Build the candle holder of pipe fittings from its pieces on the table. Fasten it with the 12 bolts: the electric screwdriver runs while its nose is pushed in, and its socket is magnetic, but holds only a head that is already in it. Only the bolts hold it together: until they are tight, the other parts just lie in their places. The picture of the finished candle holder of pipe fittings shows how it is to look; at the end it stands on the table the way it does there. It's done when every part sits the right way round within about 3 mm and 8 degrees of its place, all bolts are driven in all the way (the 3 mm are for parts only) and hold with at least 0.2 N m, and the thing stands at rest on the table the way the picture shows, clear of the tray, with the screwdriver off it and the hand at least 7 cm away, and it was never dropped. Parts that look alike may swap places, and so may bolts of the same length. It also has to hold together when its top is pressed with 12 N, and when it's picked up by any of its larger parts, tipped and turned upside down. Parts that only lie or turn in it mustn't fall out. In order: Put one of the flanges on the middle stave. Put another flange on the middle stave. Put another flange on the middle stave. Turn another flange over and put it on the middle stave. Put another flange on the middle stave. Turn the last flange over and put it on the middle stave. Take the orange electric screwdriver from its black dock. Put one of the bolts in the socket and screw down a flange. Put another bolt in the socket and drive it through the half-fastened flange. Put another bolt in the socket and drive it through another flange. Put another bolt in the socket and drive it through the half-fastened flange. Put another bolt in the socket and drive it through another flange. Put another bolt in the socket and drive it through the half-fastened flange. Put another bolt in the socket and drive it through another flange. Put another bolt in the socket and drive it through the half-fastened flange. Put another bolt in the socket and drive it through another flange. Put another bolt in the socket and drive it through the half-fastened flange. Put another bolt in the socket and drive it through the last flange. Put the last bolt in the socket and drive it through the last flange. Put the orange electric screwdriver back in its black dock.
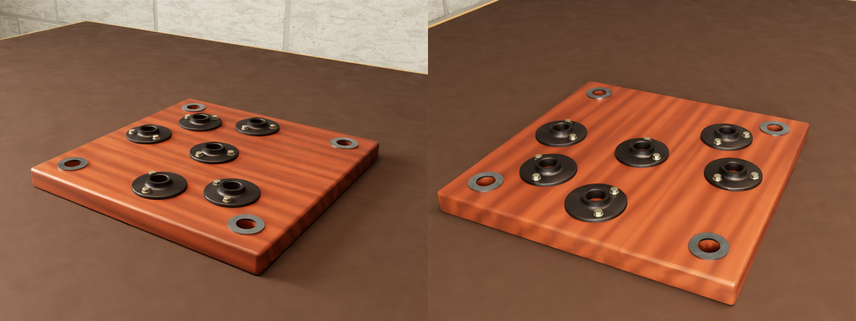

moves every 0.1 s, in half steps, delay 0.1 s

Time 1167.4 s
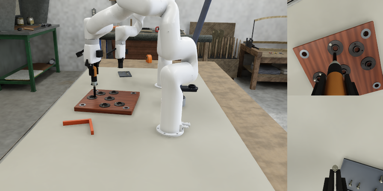C520 R456622734499598481456517588003e528503693 L430599605500600501544499590031e511508542

R491488408481480523500 L504514498
R493488412481480523500
R495488410479480523500 L504514498
R493488410479480523500
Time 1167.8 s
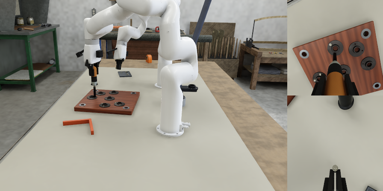C520 R454619714487593466439520577003e539503691 L430600605500600501544499590031e511508542

R491488408478480521500 L504514498
R492486404479480523500
R494486402479480523500 L504514498
R498486405479480523500
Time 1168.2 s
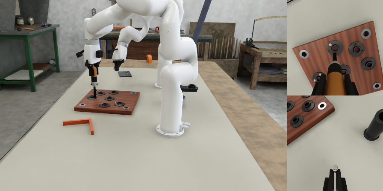C520 R452616693479583449425519563003e545504692 L430600605500600501544499590031e511508542

R498486405479480523500 L504516498
R496488404479480523500
R494488406481480523500
R495488408479480523500 L504514498
